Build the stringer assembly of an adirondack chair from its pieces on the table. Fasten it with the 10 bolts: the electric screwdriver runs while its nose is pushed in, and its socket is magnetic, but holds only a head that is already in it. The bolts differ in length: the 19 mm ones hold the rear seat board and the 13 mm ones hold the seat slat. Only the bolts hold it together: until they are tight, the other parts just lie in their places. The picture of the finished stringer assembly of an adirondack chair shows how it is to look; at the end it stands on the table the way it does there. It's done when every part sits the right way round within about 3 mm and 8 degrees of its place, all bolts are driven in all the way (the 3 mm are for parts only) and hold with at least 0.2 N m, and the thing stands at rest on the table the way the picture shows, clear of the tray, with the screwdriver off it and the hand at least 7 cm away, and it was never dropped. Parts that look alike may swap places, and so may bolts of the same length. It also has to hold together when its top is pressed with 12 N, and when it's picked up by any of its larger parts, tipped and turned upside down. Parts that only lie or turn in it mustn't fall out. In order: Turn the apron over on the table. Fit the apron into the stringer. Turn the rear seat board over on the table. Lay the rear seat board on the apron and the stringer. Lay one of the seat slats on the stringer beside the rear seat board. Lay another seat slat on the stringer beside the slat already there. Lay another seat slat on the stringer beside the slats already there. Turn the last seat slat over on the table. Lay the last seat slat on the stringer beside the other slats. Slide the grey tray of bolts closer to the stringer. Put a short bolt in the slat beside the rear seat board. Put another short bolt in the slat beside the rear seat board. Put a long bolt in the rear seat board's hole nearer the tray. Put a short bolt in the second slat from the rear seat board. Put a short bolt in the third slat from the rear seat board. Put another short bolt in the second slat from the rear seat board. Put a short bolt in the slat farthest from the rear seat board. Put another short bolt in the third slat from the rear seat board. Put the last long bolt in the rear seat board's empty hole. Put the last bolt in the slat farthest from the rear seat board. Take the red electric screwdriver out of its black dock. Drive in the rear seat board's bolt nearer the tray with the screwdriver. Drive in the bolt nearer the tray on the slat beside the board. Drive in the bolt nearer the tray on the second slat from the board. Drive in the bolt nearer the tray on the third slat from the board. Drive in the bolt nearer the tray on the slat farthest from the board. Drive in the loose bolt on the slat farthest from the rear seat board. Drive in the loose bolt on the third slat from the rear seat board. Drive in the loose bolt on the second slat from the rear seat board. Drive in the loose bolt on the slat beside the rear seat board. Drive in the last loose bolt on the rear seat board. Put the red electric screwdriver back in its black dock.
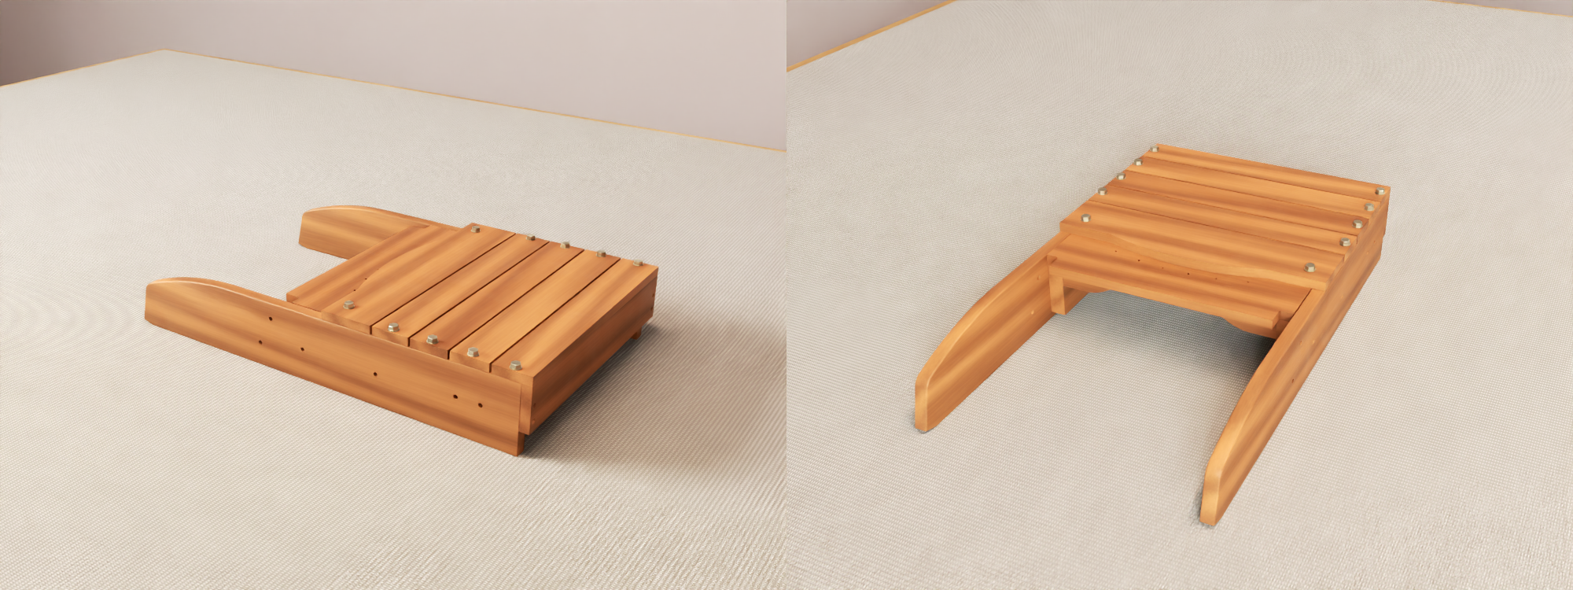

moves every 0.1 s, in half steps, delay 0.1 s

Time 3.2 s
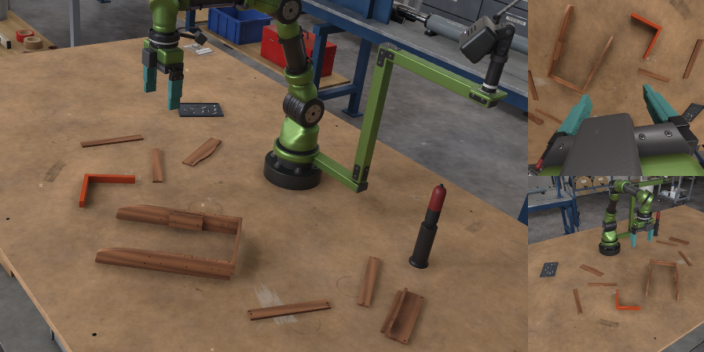C530 R455653591500600500436500577094e519603634

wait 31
R511498496500500500487
R533496485500498500500
R557504475500494500500
R578524468500492500500
R591538462500492502500
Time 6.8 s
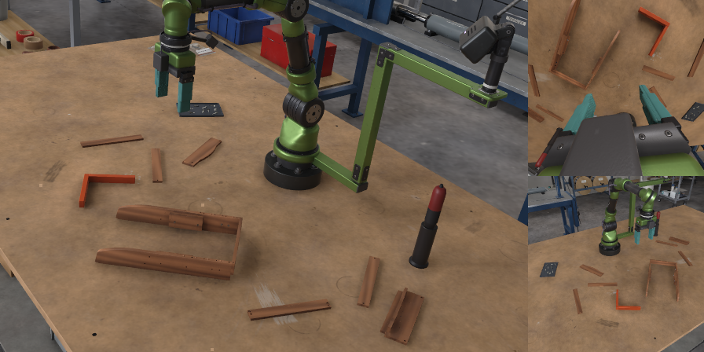C530 R469656585499600500433500574081e525601636

R597544461498492502500
R596542459498492500500
R592540458500492500500
R589536460500492500500
R591534462498492500500
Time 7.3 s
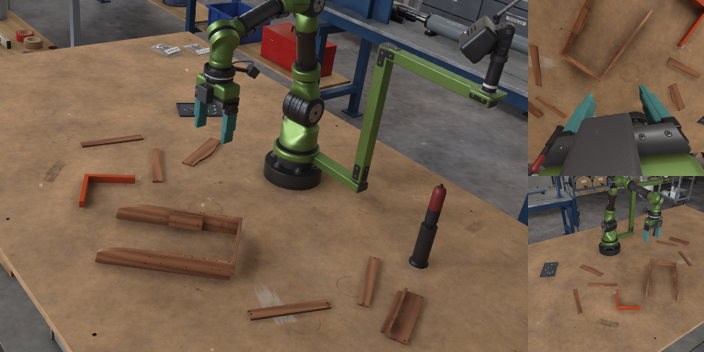C530 R494667574498600499428499569081e535598640

R591534462498492500500
R591534462500492500500
R593534462500492500500
R593536460498492500500
R595538461498492500500
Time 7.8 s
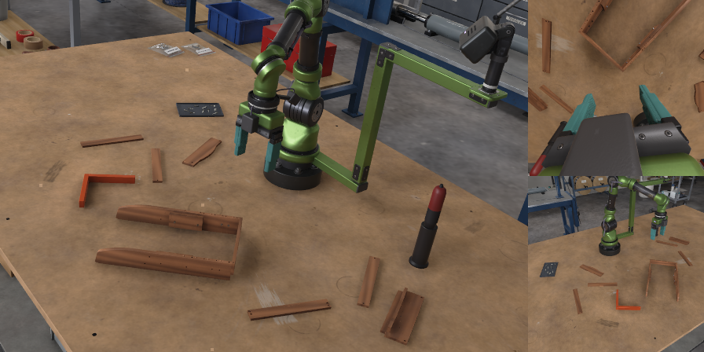C530 R519677563498600498423500563081e537598638

R597538461500492500500
R596540459500492500500
R594540458498490500500
R593540462498490500500
R593542464498492500500
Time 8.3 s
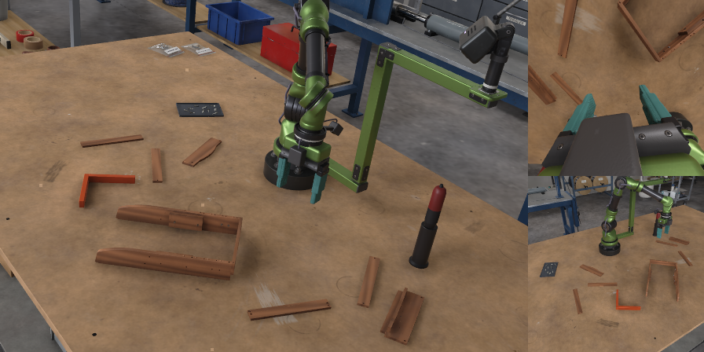C530 R545688553497600498418499557081e538601627

R591542464498492500500
R591540464498492500500
R593538464498492500500
R593536462498492500500
R591536460498492500500
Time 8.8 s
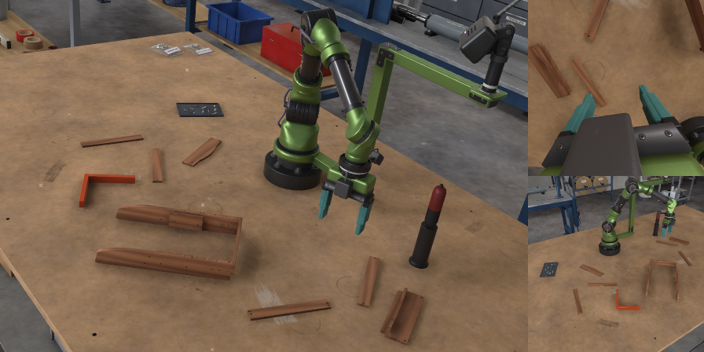C530 R571699542497600496414499550081e542608611

R590536458498492500500
R588538457498492500500
R590538458498492500500e534556439
R591538460498492500500e527568435
R591538462498492500500e526576437
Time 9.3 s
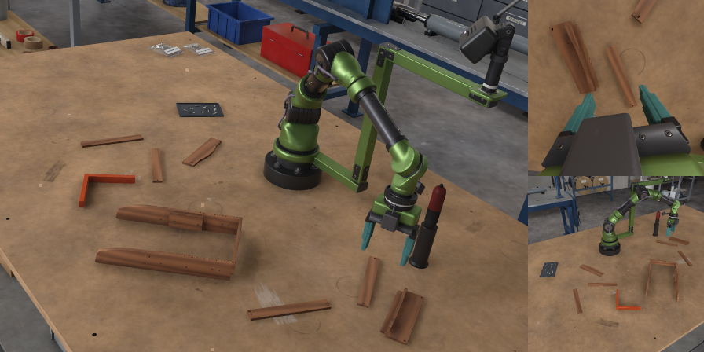C530 R593708532497600496410499545081e552623594

R580538466498492500500e529574446
R557538473498494500500e521566459
R533532483
R513516492
hold
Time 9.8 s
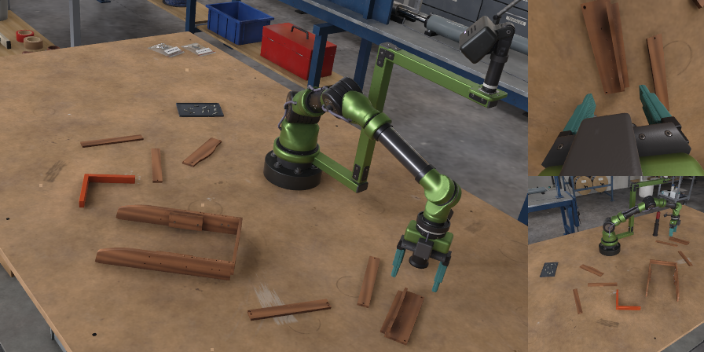C530 R607717527497600495409499541081e558637585

hold
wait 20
R500502500
R500520502e486516488
R497544504
R496552501
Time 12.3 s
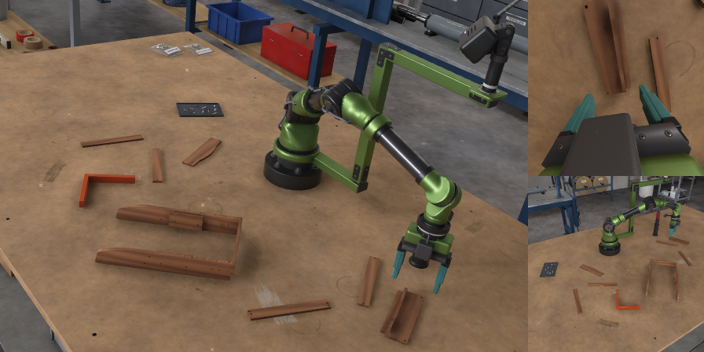C530 R607720527497600495409500541081e556640583

R500548500
R500534500500502498500
R500516500
R500506500500500500500
hold
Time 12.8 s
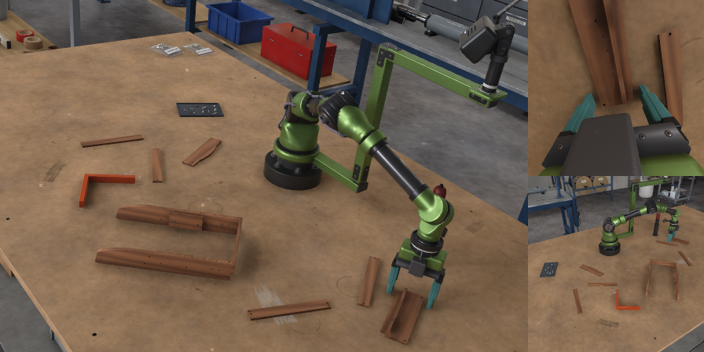C530 R606729527498600495409500542081e556643581

R500504500
R500506500500500500460
R500506500500500500460
R500506502500500500460
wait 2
R500506500500500500460
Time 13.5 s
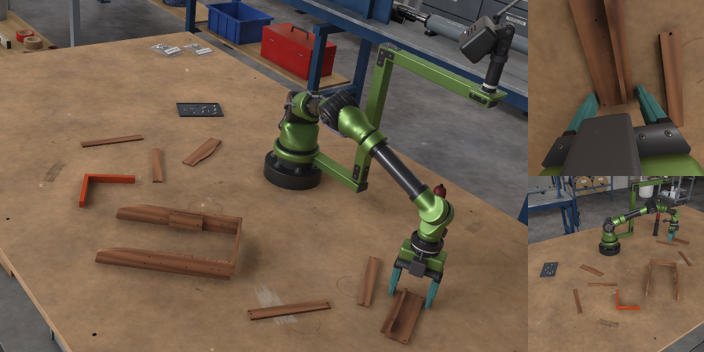C530 R606729527498600495409500541059e556643581

R502506500500500500460
R502506500500500500490
R502506500500500500490
R502506500500500500490
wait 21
R502504500
R500484502502500498500e492498501
R497458506505502497500
R487442508513508494500
R479442515524514490500
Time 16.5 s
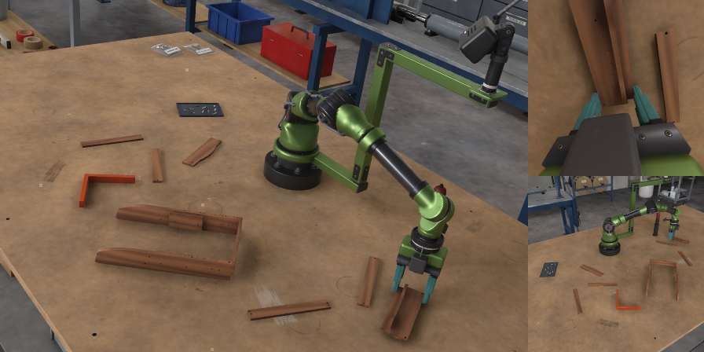C530 R605722528500600500410500544059e553641582

R474448520529516484500
R474454524529516482500
R474458524529516482500
R476462524529518482500
R476466523529518480500
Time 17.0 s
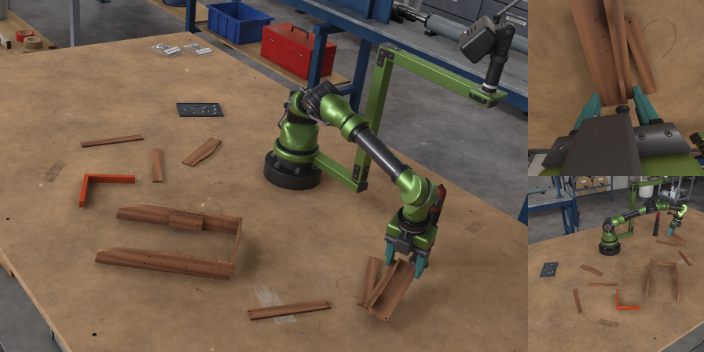C530 R599710534516596523417501556059e543639582

R476466523527516480500
R476466524528516478500
R477464527526516478500e445504503
R476468524526516478500
R474468522526518478500
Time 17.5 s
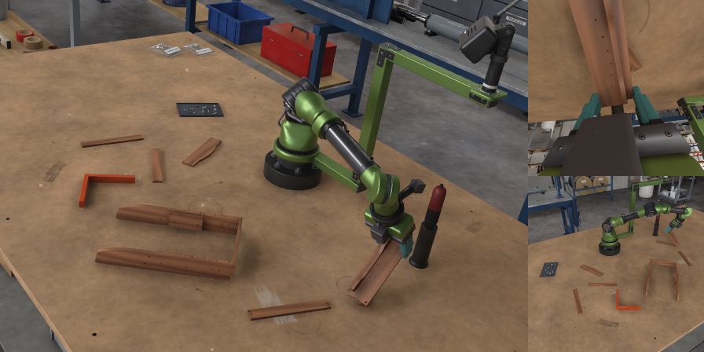C530 R592700541542580542428500570059e530639583

R474472522524518476500
R474474524522516475500
R476478523523516473500
R476480523521516473500
R476482523521516473500
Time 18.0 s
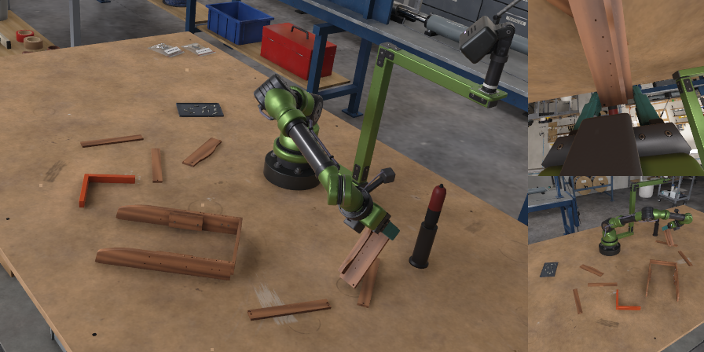C530 R586694546564560548440500580059e514641587

R476482523521516473500
R476484523519516471500
R476488521517516470500e437528526
R474492520517518470500
R474494520515518470500
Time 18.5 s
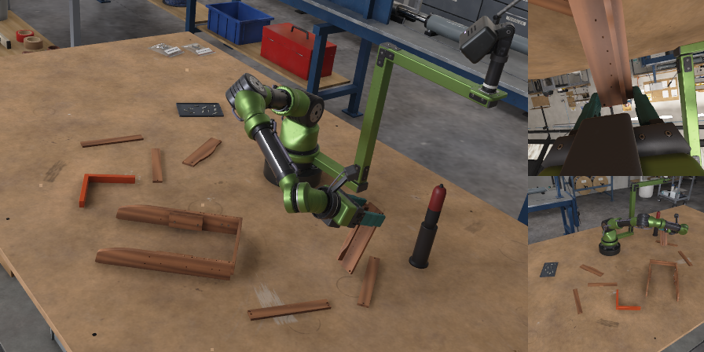C530 R578689553586528543455500589059e498647594

R476498523515516470500
R478500523513516470500
R478500523511516467500
R476502523511516467500
R476504523511514469500
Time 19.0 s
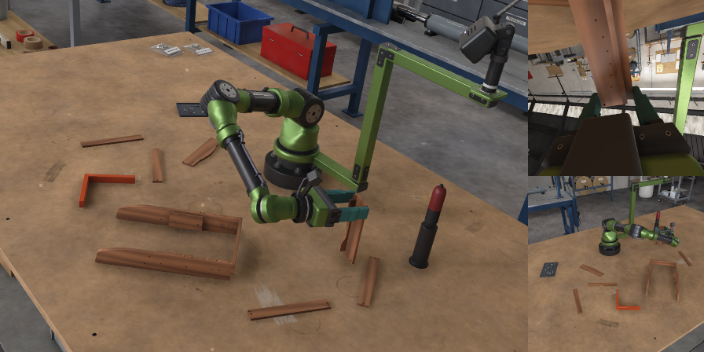C530 R572689559595496530470500595059e484658604

R476506521508514473500
R474514512505508483500
R468524499501504496500
R457524491498500512500
R447520488494500525500e495470515
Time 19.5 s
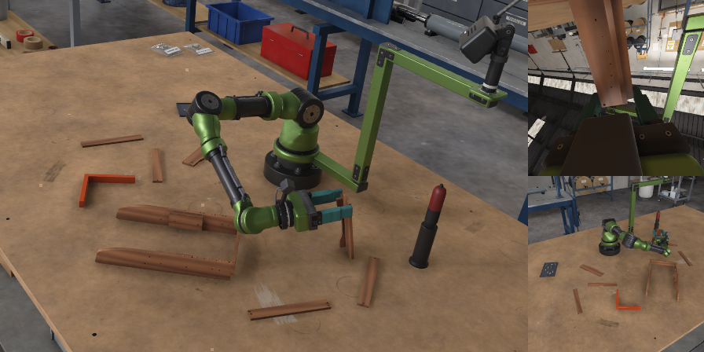C530 R565693561596483523477500597059e478665609

R448520486490500537500
R458520485490500539500
R464520486490500539500
R465520488490500539500
R465516490490500539500
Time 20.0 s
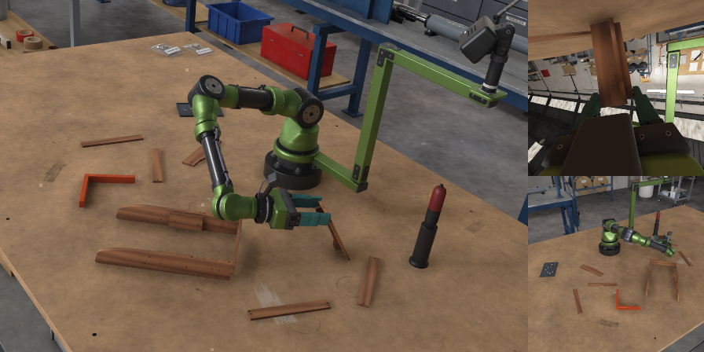C530 R553698558596516523477500597059e480651612

R467516493490500539500
R471518493490500539500
R473520494490500539500
R475520494492500537500e521458507
R475518494492500537500
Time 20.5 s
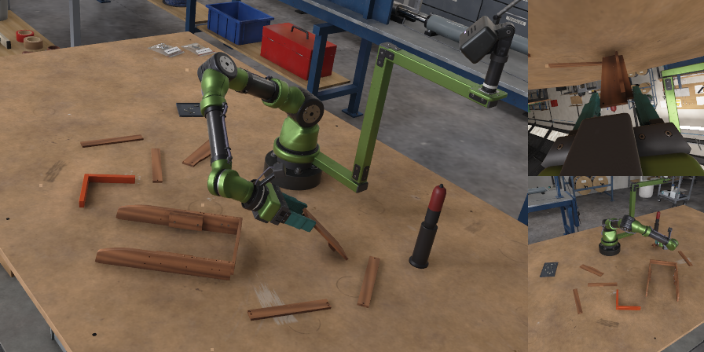C530 R544702556584551520477500597059e486638613

R474518496492498537500
R474520496494496538500
R477522494496494538500
R479522495498494538500
R481524495500494538500
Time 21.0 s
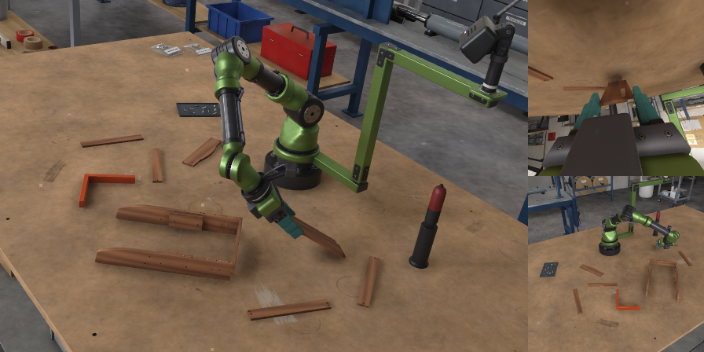C530 R537708554558579519474496596059e495628612

R483528495502494539500
R485528495502494539500
R486528498502494539500
R488530498502494539500
R488530498504496539500
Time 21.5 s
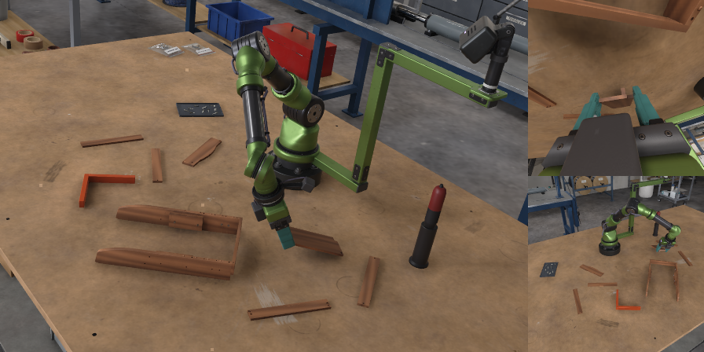C530 R533715553529593523472486595059e507623606

R492532501506496537500
R496534501506496537500
R498532502507498533500
R498526500506500527500e527514472
R498516498503500517500
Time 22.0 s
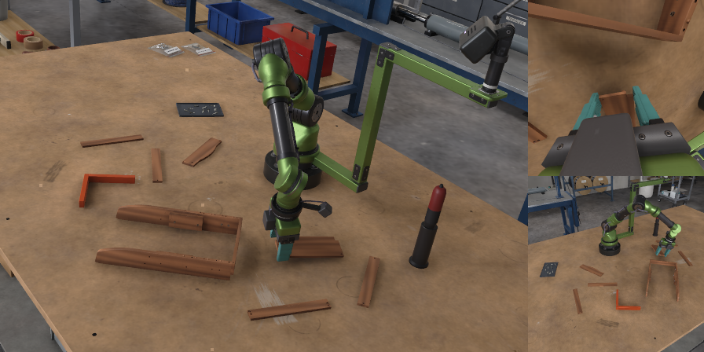C530 R532724553497596529476471593059e517625598

R498508498
R498506500
R498506498
R500504498
R502504500500502500514
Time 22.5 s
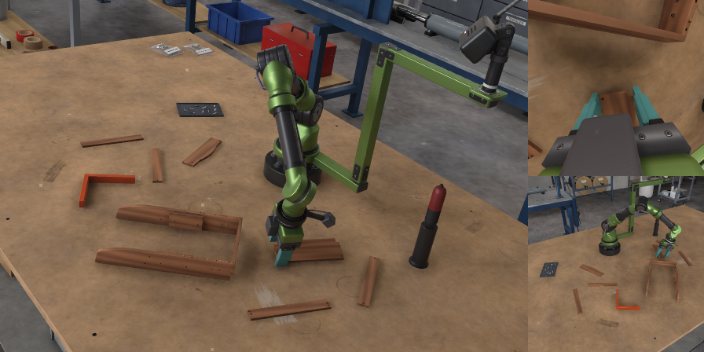C530 R531726553492595530477469592059e518626596

R502504500500500500509
R502504500500500500500
hold
hold
R502506502
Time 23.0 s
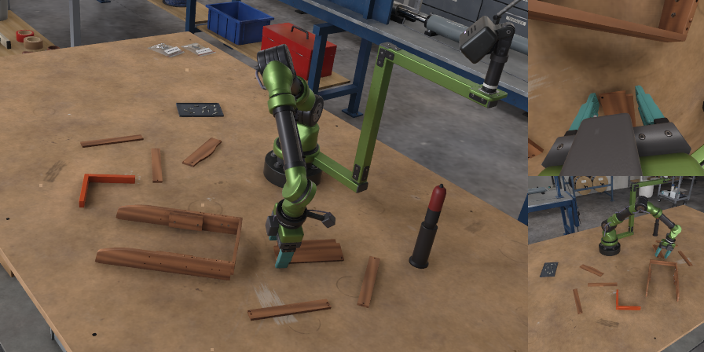C530 R531726553493595530478469593067e518626597

hold
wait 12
R506504503
R515496505
R531492509
R541494511
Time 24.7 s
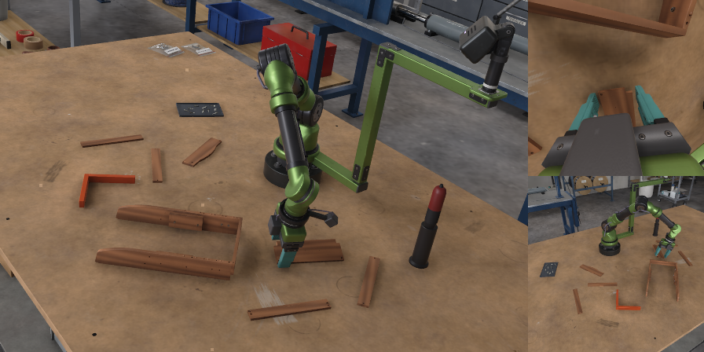C530 R535725554493595530478469593068e519625597

R550500514
R554502515
R555500513
R555500511
R553500510
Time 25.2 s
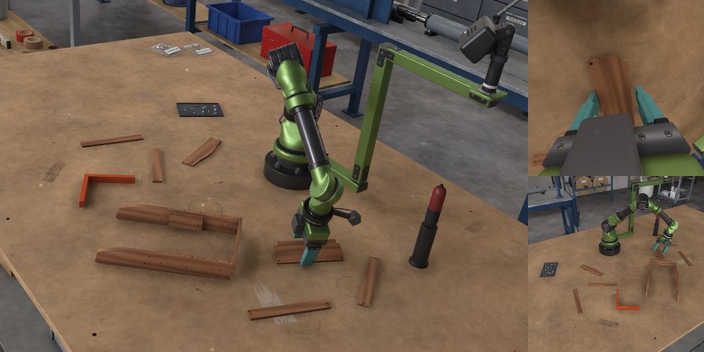C530 R549725557492595530478469592068e525624596

R551498510
R541498509
R522502503
R506504501
R500504500
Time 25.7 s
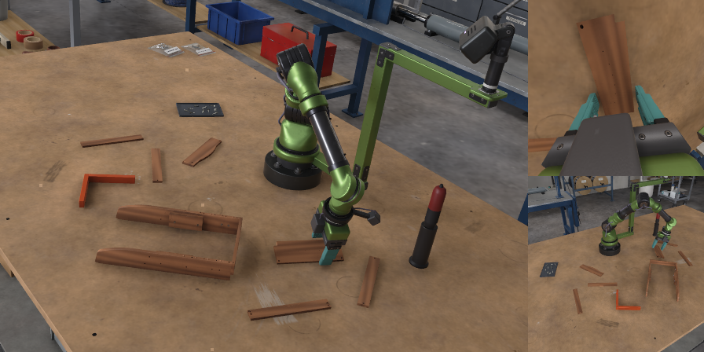C530 R557725559492595530478469592068e529624594

R500504500
R500506500
hold
R500504502500500500460
R500504502500500500460
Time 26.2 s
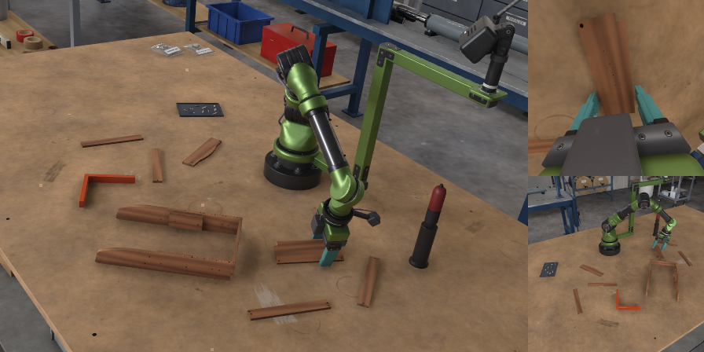C530 R557726559493595529478470593067e529624594

R500504502500500500460
hold
R500502500500500500490
R500502500500500500490
R500502500500500500490
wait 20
R500486502498496500500
R497454504498490500500e496474526
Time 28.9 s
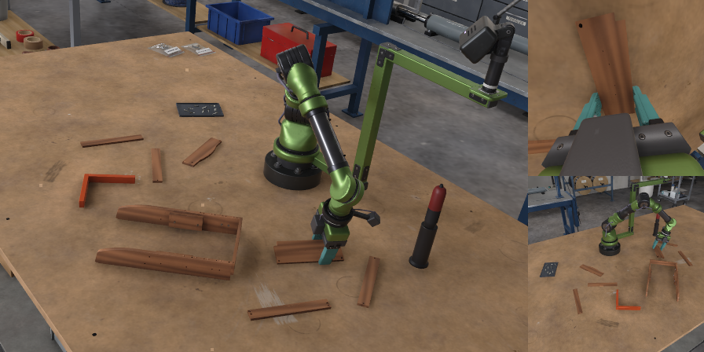C530 R557726559493595530478469593058e529623595

R491428505496482499500
R479418503494476499500
R463432506492470497500
R442454509493468495500
R424474508493466495500
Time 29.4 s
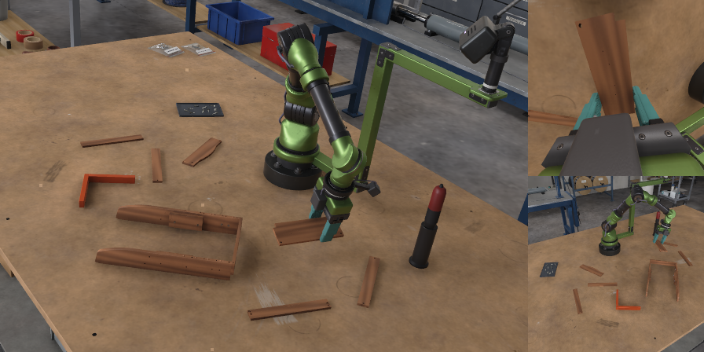C530 R551708560489597522458476587058e526611609

R414486506492466497500
R408492506492466497500e470484546
R406494505493466495500
R404496505493466493500
R406500505493466493500
